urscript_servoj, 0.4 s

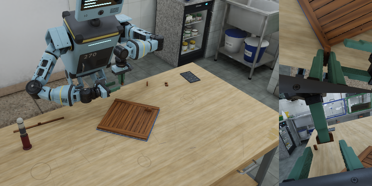R joints 70 48 -62 110 -33 36 -89, 443 -42 168, 0 100 0, 100 0 0, 52. L joints 120 14 -85 101 -87 95 87, 444 -1 185, 0 0 -100, -1 -100 0, 10. Torso joints 383. Base. Camera 1732 -776 1143, -67 48 -57, 57 82 3
servoj([1.2248, 0.8398, -1.0756, 1.9186, -0.5685, 0.6288, -1.5592]) # right
rq_move(135) # right
servoj([2.0983, 0.2425, -1.4856, 1.7583, -1.5266, 1.6576, 1.5112]) # left
rq_move(232) # left
set_torso([0.383])
set_base([0.000, 0.000, 0.0000])

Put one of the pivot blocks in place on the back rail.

servoj([1.1176, 0.9925, -0.9367, 1.8853, -0.4576, 0.8238, -1.6491]) # right
servoj([2.1172, 0.2442, -1.4579, 1.7540, -1.5042, 1.6849, 1.3080]) # left
rq_move(255) # left
